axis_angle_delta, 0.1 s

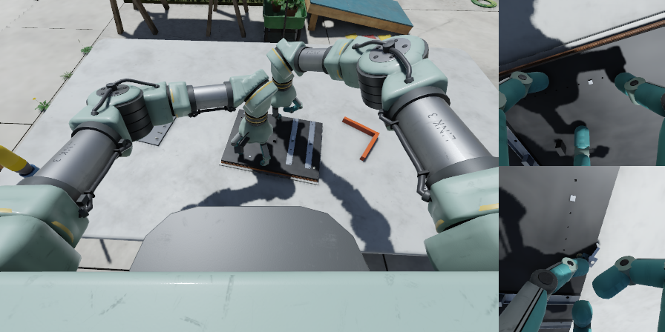R 654 -108 799, 14 -8 -99, 84 -51 16, 10, tips 0 0 146, 17 10 108, -17 10 109. L 495 -19 799, 0 -1 -100, 1 100 -1, 76, tips 0 46 146, 40 -23 147, -40 -23 146. Base. Head 0 59. Camera 92 0 1369, 52 0 -85, 0 -100 0

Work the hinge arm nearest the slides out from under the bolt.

right position: 0.2 -0.3 -0.7; rotation: -0.95 -0.23 0.19 0.3; gripper: 1.1; thumb: 0.0 -0.1 0.1; index: 0.0 0.0 0.0; middle: 0.0 0.0 0.0
left position: 0.1 0.0 -0.1; rotation: 0.23 0.97 0.09 0.1; gripper: 7.6; thumb: 0.0 0.0 0.0; index: 0.0 0.0 0.0; middle: 0.0 0.0 0.0
base: 0.0 0.0 0.0
